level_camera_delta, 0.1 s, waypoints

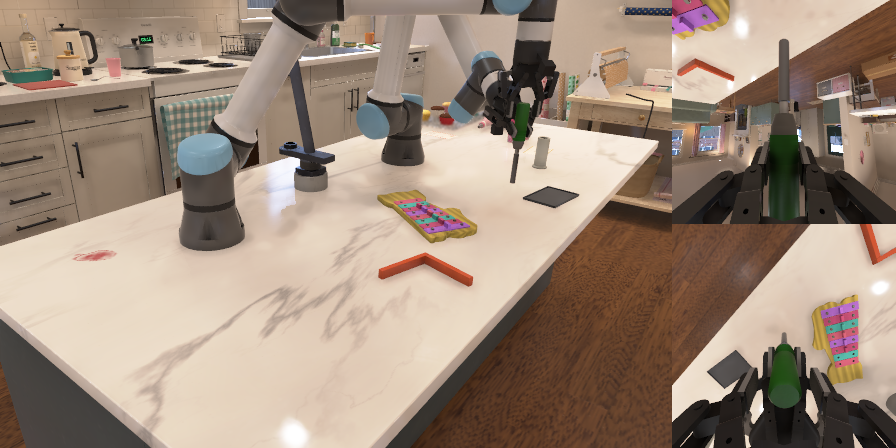R 437 227 1220, 0 100 -1, -99 0 -11, 57. L 436 276 1225, 10 42 -90, 99 0 11, 29. Camera 516, 0 39 92, 100 -1 0

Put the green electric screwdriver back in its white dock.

R500500500499500500503 L500499501500500500490
